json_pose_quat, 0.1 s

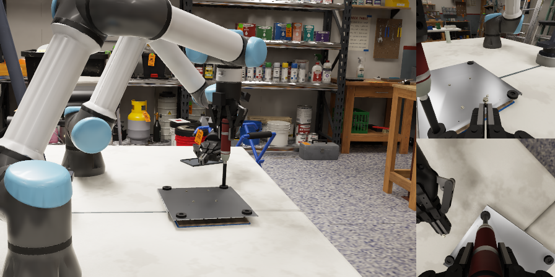R 506 132 202, 0 0 -100, 66 -75 0, 32. L 451 203 102, -45 -85 -26, -88 47 0, 2. Camera 232 -1391 485, 14 97 -19, 99 -13 4
{"right": {"position": [0.506, 0.132, 0.202], "rotation": [0.001, -0.935, -0.355, -0.001], "gripper": 0.032}, "left": {"position": [0.451, 0.203, 0.102], "rotation": [0.521, 0.409, -0.681, 0.313], "gripper": 0.002}}

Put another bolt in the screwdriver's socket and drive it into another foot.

{"right": {"position": [0.506, 0.132, 0.197], "rotation": [0.001, -0.935, -0.354, -0.002], "gripper": 0.022}, "left": {"gripper": 0.000}}
